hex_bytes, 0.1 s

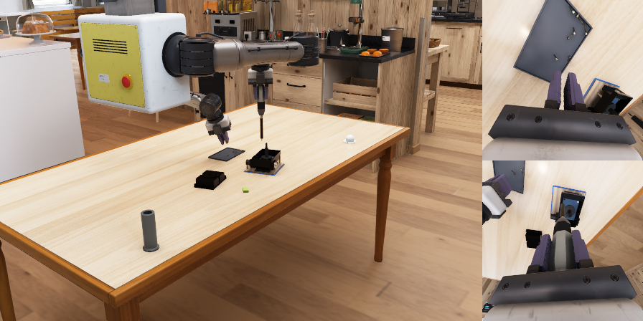R 66 443 1959, 1 100 1, 100 -1 -3, 30. L -88 648 2044, 29 93 21, 95 -27 -14, 9. Base. Camera 733, -1 34 94, 100 3 0

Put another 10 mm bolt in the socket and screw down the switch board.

80680F891800800800FFF8137FB8268657E25E1E5F800800800
